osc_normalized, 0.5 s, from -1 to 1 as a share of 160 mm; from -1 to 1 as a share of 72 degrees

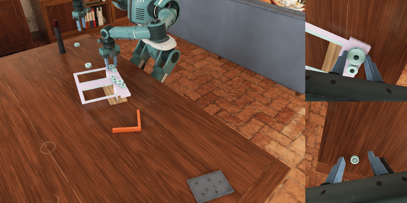R 350 -321 923, 0 0 -100, 82 57 0, 55. L 412 139 848, -1 -1 -100, -99 11 1, 40. Base. Camera 1014 1185 1554, -52 -57 -64, -76 65 2

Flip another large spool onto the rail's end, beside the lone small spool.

[-0.001, -0.018, -0.018, 0.005, -0.004, -0.028, 0.00, 0.000, 0.000, -0.003, -0.003, -0.004, -0.001, 0.00, 0.000, 0.000, 0.000]
